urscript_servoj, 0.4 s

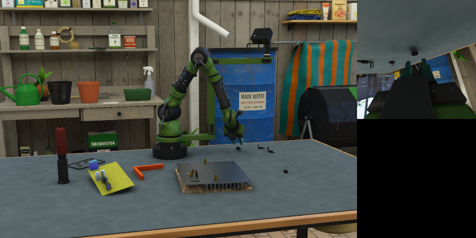R joints -42 28 28 136 68 37 20, -20 354 47, -58 42 -70, -59 -81 0, 28. Camera 1863 -316 510, -97 19 -17, 19 98 -1
servoj([-0.7258, 0.4942, 0.4967, 2.3764, 1.1928, 0.6532, 0.3412])
rq_move(178)

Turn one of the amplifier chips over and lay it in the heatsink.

servoj([-0.7263, 0.5013, 0.4967, 2.3768, 1.2035, 0.6469, 0.3305])
rq_move(187)
